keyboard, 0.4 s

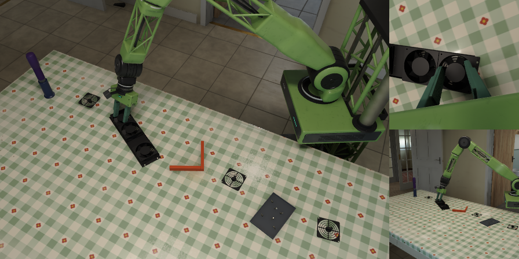R -315 1062 910, -24 91 -35, -83 0 56, 44. Base. Camera 1084, 0 78 63, 100 0 0

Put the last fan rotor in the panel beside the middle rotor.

> a5 r28 w4 q3
